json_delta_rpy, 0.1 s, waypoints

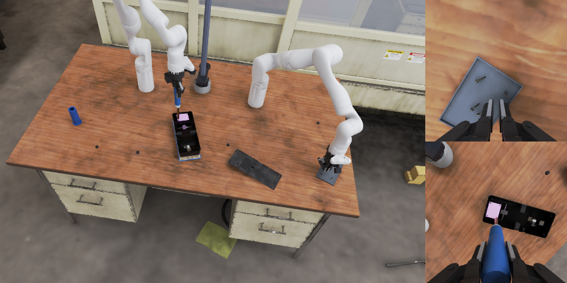R 337 -76 1031, 0 0 -100, 82 58 0, 30. L 496 704 809, -1 1 -100, 16 -99 -1, 9. Camera 1488 197 2151, -62 -4 -79, -14 99 5

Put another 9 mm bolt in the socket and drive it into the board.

{"right": {"position": {"x": -0.1, "y": 1.0, "z": 13.5}, "rotation": {"roll": 0.2, "pitch": -0.1, "yaw": -0.4}, "grip": 0.23}, "left": {"position": {"x": -35.2, "y": 19.0, "z": 7.8}, "rotation": {"roll": -0.5, "pitch": -0.1, "yaw": -22.3}}}
